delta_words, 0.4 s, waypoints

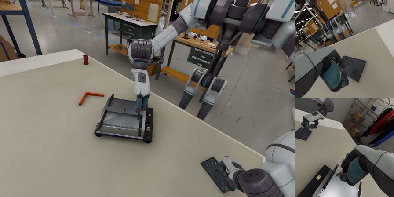R 30 432 505, -1 100 5, 6 5 -100, 19, tips 23 36 153, 34 74 154, 9 77 154. L 420 598 271, 1 100 5, -20 6 -98, 2, tips 24 -42 133, 27 -75 135, 9 -54 93. Base. Camera 652, 9 60 79, 99 -15 0

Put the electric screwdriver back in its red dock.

R left 88 up 65 away 124 cw 15 close 15t503523493i498488496m500491496 L away 1 open 1t500500500i500500500m500500500 B500500500
